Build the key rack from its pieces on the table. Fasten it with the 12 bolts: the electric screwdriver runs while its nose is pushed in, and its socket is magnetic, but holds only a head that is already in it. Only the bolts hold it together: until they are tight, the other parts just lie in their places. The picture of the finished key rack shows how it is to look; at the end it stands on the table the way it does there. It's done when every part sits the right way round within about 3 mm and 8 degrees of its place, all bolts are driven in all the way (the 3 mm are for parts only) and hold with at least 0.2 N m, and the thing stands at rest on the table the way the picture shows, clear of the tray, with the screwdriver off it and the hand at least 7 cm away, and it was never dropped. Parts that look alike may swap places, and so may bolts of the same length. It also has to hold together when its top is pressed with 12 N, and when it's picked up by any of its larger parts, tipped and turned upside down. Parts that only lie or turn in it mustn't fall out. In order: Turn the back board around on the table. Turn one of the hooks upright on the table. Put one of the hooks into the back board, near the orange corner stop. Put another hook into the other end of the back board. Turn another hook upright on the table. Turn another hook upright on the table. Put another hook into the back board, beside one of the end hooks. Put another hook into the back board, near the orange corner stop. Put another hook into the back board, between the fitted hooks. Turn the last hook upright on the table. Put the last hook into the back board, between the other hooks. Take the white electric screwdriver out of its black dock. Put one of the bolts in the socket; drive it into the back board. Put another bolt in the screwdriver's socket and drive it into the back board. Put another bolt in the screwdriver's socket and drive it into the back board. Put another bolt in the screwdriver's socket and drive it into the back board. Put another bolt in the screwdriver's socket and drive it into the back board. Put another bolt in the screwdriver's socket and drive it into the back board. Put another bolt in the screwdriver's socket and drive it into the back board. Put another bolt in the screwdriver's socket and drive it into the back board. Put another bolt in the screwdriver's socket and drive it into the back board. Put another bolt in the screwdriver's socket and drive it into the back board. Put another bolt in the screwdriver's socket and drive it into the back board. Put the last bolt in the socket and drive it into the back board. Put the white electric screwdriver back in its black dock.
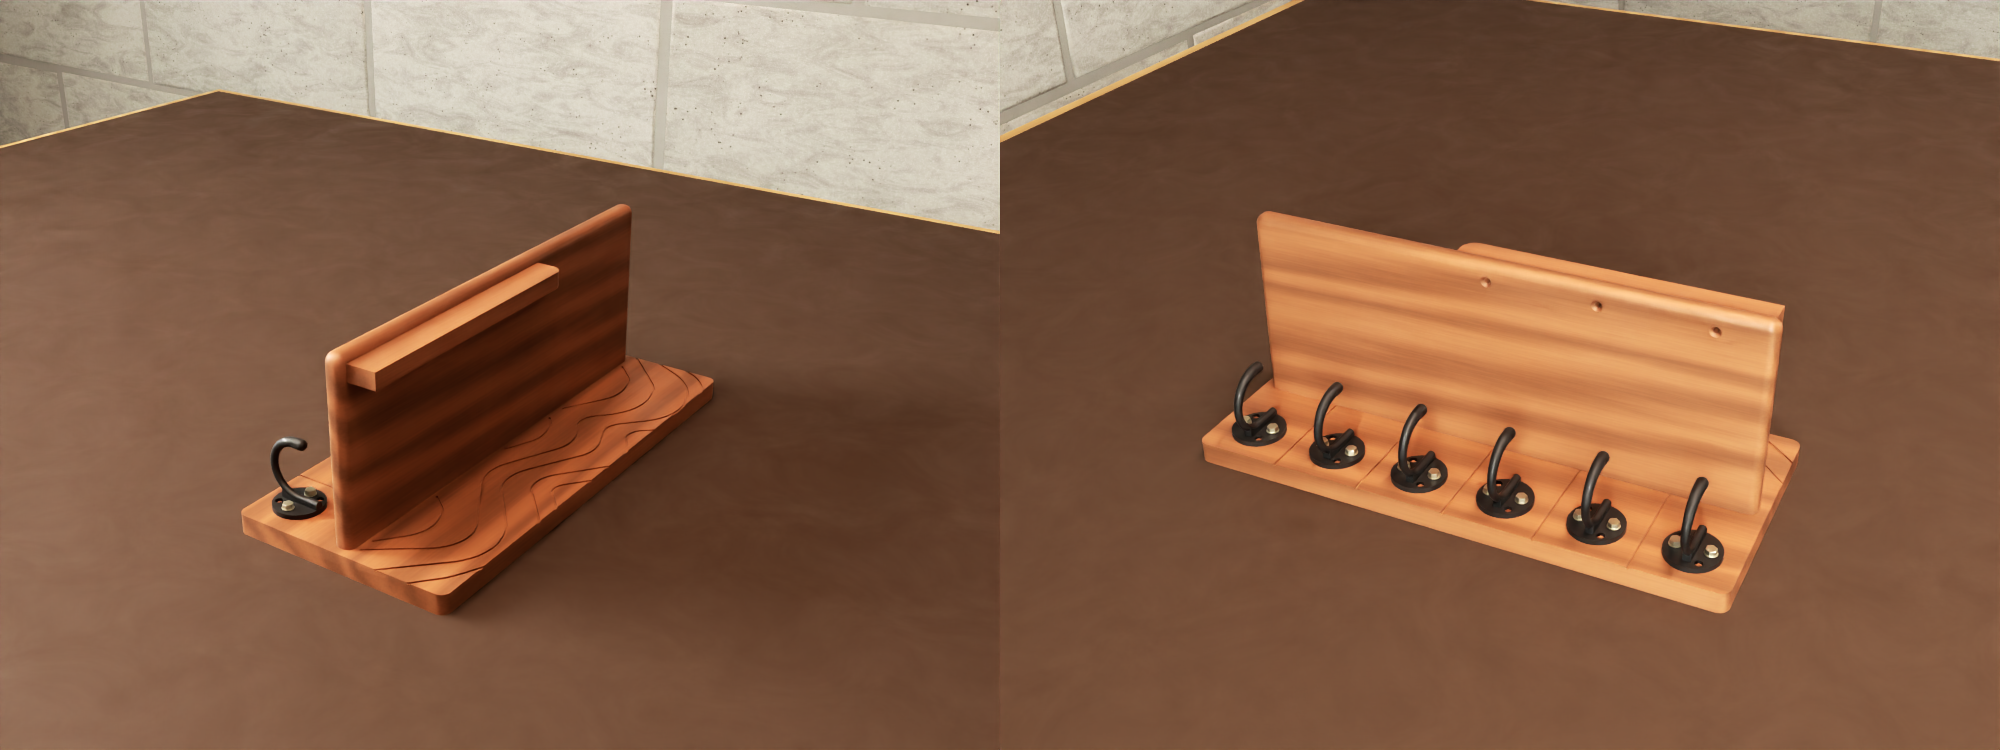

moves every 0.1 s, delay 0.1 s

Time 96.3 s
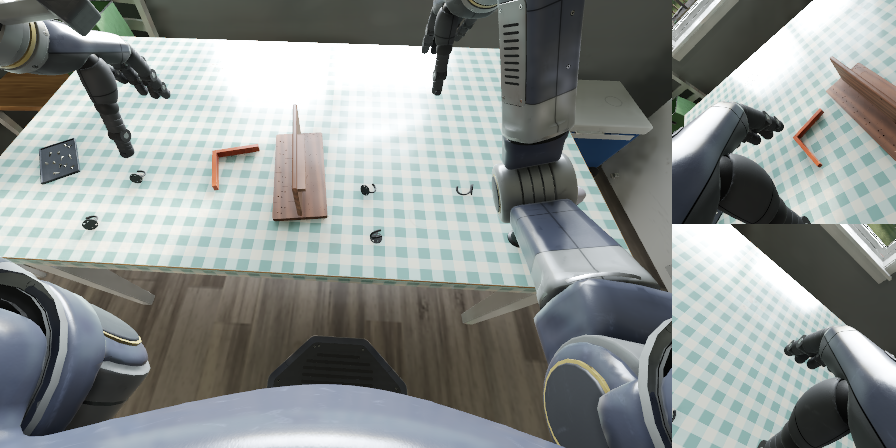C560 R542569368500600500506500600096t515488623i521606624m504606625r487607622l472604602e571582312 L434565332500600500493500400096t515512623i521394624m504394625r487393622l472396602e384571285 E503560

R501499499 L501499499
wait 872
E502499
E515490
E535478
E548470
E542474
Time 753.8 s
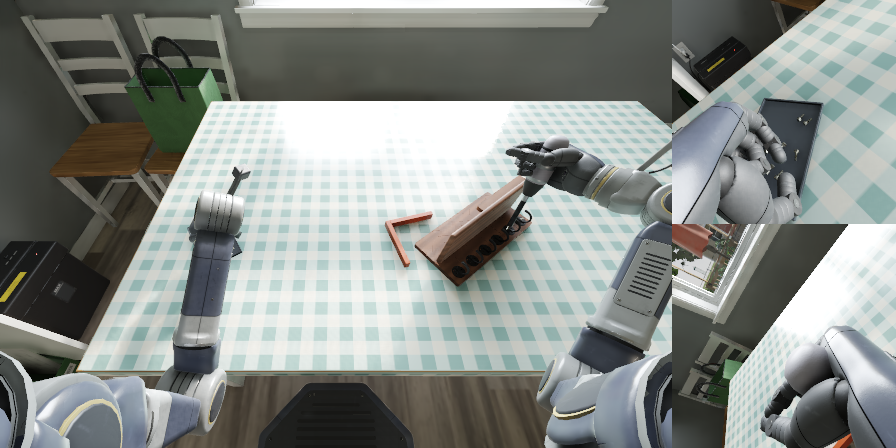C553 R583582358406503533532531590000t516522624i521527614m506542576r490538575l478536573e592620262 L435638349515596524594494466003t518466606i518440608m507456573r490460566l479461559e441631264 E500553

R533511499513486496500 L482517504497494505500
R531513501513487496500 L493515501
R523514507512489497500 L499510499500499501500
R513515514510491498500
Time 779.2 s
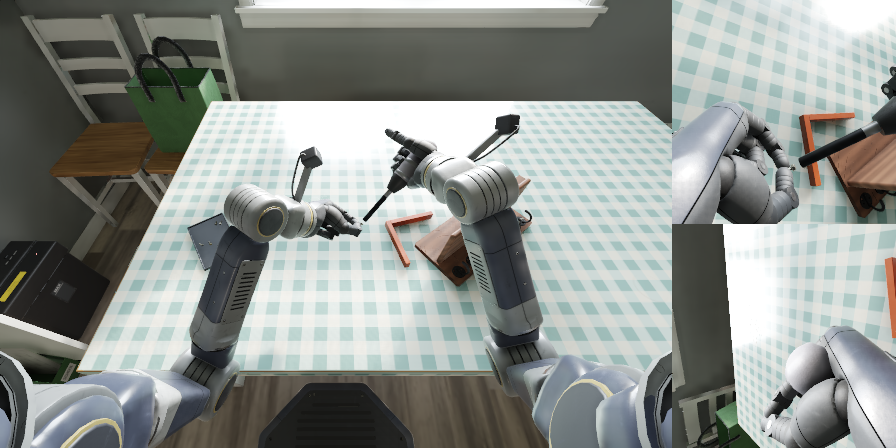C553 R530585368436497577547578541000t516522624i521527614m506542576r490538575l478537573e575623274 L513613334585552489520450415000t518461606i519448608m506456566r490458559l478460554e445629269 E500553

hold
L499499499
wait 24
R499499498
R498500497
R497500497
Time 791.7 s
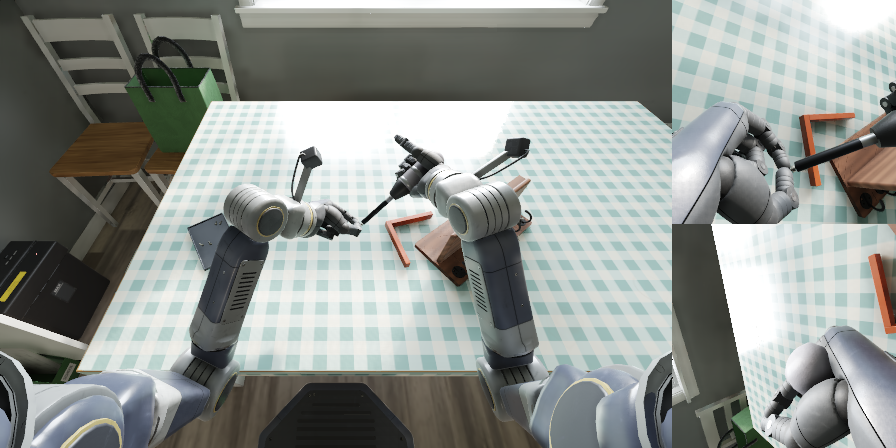C553 R534587365443490582542582538000t516522624i521527614m506542576r490538575l478537573e571627266 L513613334585552489520450415000t518461606i520448608m506456566r490458559l478460554e445629269 E500553

hold
R500500499
hold
R499500499
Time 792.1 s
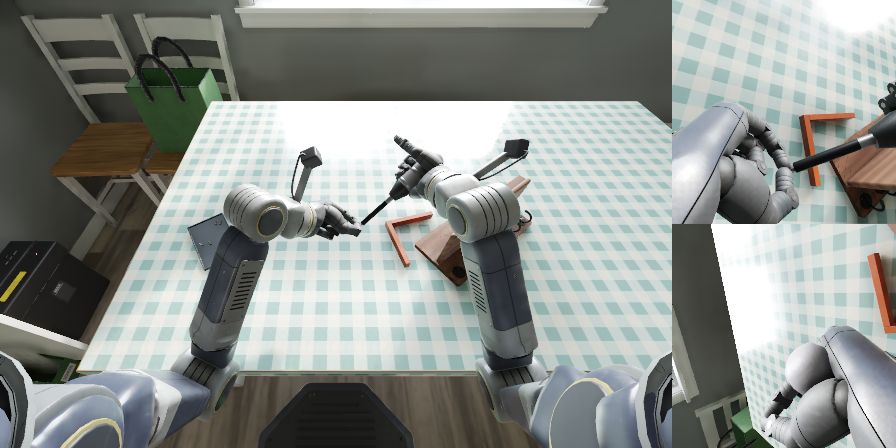C553 R534588365443490582542582538000t516522624i521527614m506542576r490538575l478537573e571628266 L513613334585552489520450415000t518461606i520448608m506456566r490458559l478460554e445629269 E500553

R499499498
R499499497
R500498497
R500499498
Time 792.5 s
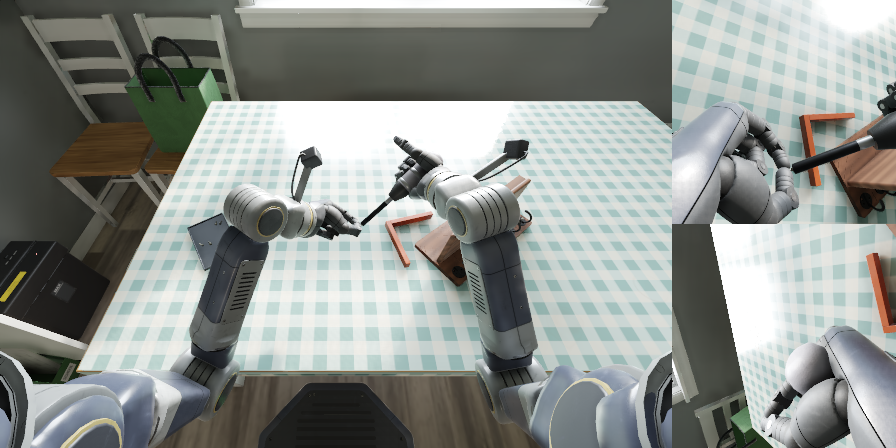C553 R534588364443491582542582538000t516522624i521527614m506542576r490538575l478537573e571628266 L513613334585552489520450415000t517461606i520448608m506456566r490458559l478460554e445629269 E500553

Lt500497499
R499500500
Lt501497499i500503498
R499499498
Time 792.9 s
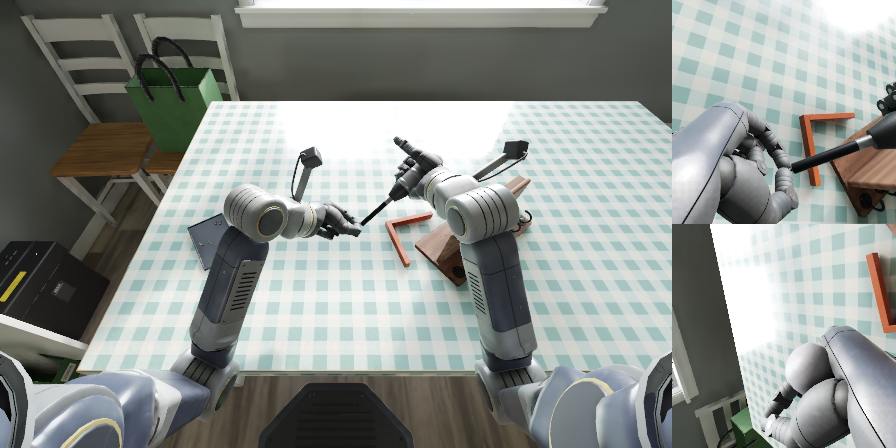C553 R534588364444490582542582538000t516522624i521527614m506542576r490538575l478537573e571628265 L513613334585552489520450415000t517461606i520448608m506456566r490458559l478460554e445629269 E500553

hold
hold
R499500498500499500500
R498498497504496502500
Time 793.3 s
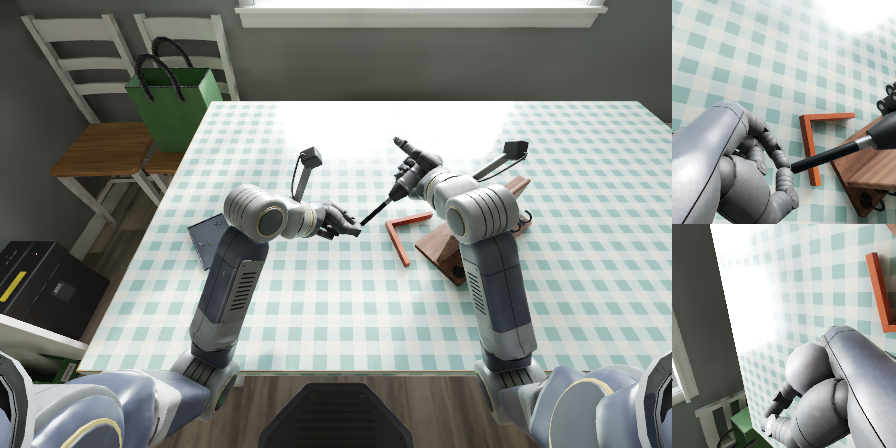C553 R534588364444490582542582538000t516522624i521527614m506542576r490538575l478537573e571628265 L513613334585552489520450415000t518461606i519448608m506456566r490458559l478460554e445629269 E500553

R498497497506495503500
R500501499497502498500e505497508
R502506501487509493500
R500502501493505495500
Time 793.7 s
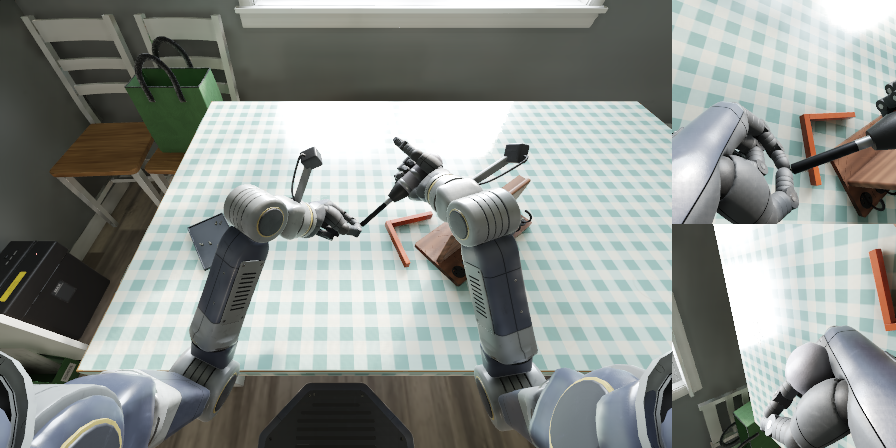C553 R534588364444491582542583538000t516522624i521527614m506542576r490538575l478537573e570629264 L513613334585552489520450415000t517461606i519448608m506456566r490458559l478460554e445629269 E500553

R498497499503498501500
R499496497505497502500
R501496498 L500498498501500500500
R502497500500499500500 L500499499
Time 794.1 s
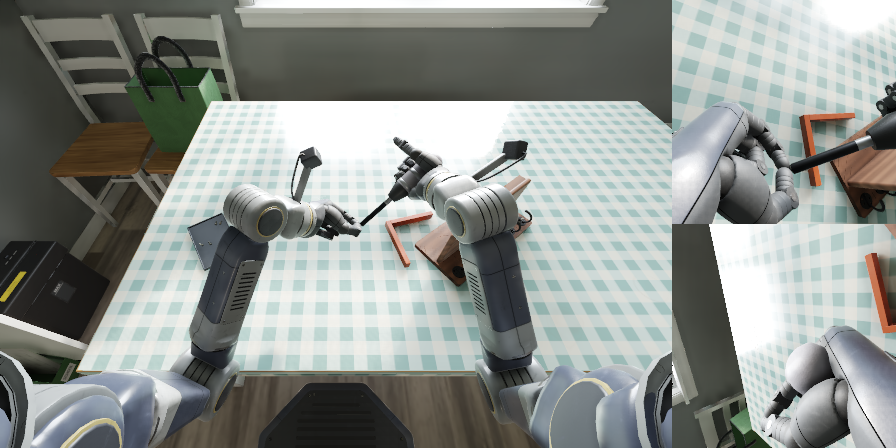C553 R534588364444491582542582538000t516522624i521527614m506542576r490538575l478537573e571628265 L513613334585551490520450415000t517461606i519448608m506456566r490458559l478460554e445629269 E500553

R503498502
hold
hold
hold
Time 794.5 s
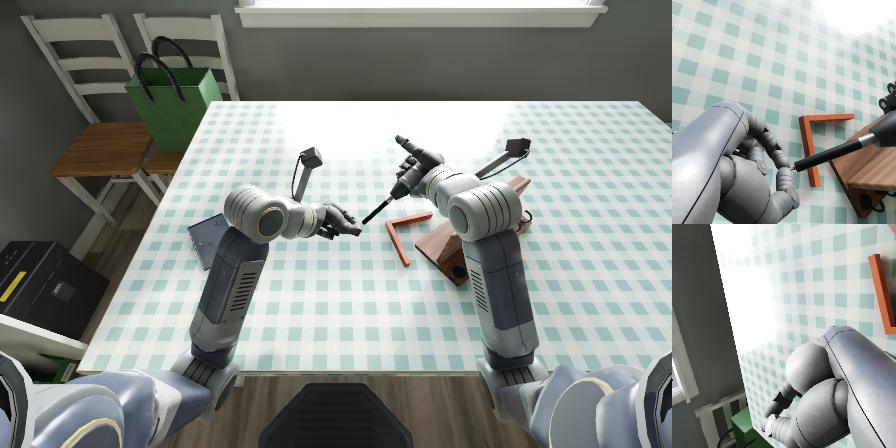C553 R534588365443490582542582538000t516522624i521527614m506542576r490538575l478537573e571628266 L513613334585552490520451415000t518461607i519448608m506456566r490458559l478460554e445629268 E500553

hold
hold
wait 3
R500499499500500499500
hold
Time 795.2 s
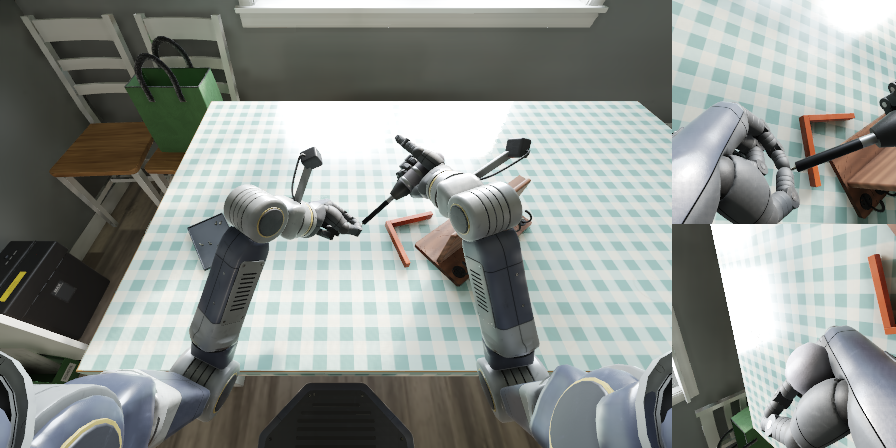C553 R534587365443490582542582538000t516522624i521527614m506542576r490538575l478537573e571628266 L513613334585552490520451415000t518461607i519448608m506456566r490458559l478460554e445629269 E500553

hold
Lt500496498
hold
hold
Ri504484485
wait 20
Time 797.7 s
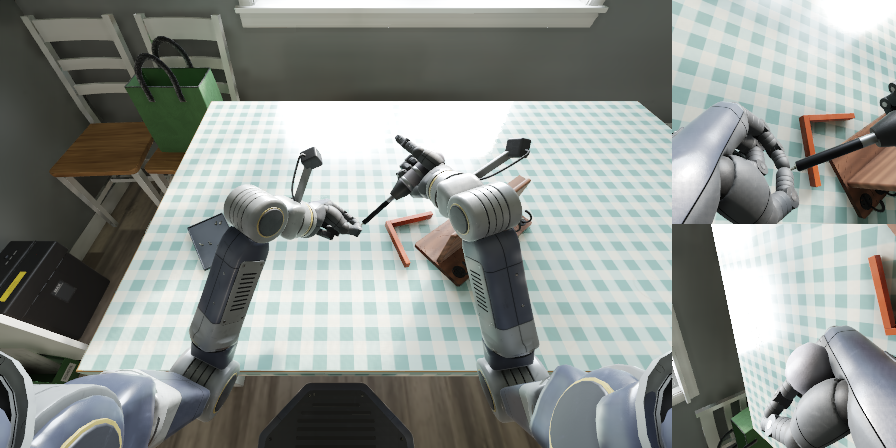C553 R535587365443490582542582539000t516522624i521527614m506542576r490538575l478537573e571628266 L513613334585552490520451415000t518461607i519448608m506456566r490458559l478460554e445629269 E500553

hold
Lt500496497
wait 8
Li501503499
hold
hold
L500500499t500498499i500504497
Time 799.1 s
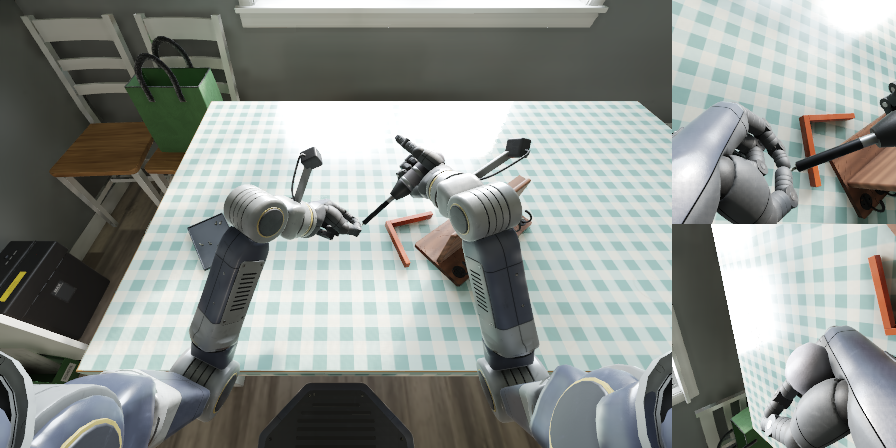C553 R535587365443491582542582539000t516522624i521527614m506542576r490538575l478537573e571628266 L513613334585552490520451415000t517460605i520449608m506456566r490458559l478460554e445629269 E500553

Li500503498
hold
hold
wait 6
R499499498499500500500
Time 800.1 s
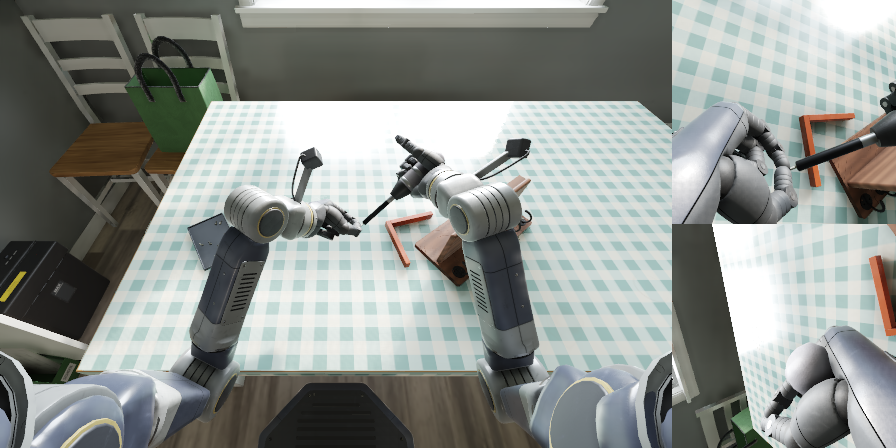C553 R535587365443490582542582539000t516522624i521527614m506542576r490538575l478537573e571628266 L513613334585552490520451415000t517460605i519449608m506456566r490458559l478460554e445629268 E500553

hold
hold
hold
hold
hold
hold
hold
hold
hold
hold
Ri504484485
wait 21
Lt501500500i500500499m500500501r500500501l501500501
Lt500505502i499494500m500501503r500500503l500500503
Lt500509502i498489500m500500507r500500504l500501503
Lt500509502i499489500r500500504l500500503
Lm500499505r500500502l500500502
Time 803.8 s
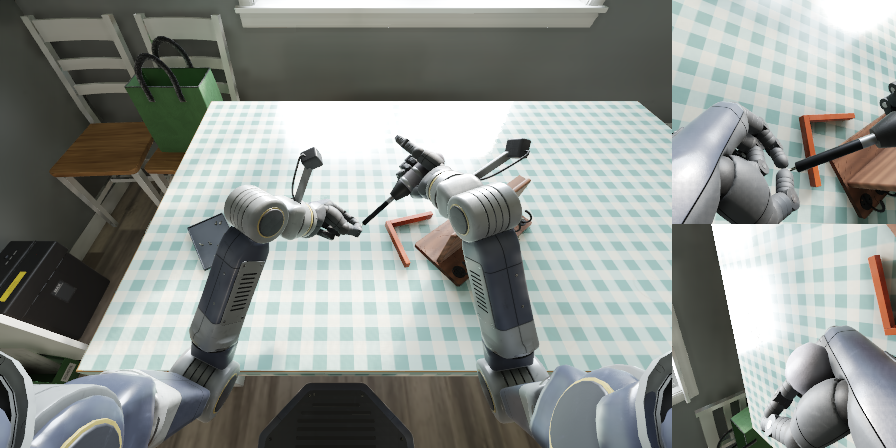C553 R534588365443491582542582539000t516522624i521527614m506542576r490538575l478537573e571628266 L513613334585552490520451415000t517464607i519443608m506457570r490458562l478460556e445629268 E500553

Lt500502499r500500502l500500502
hold
R500498499 Lr500501501
R503495502 L495504496r500501501
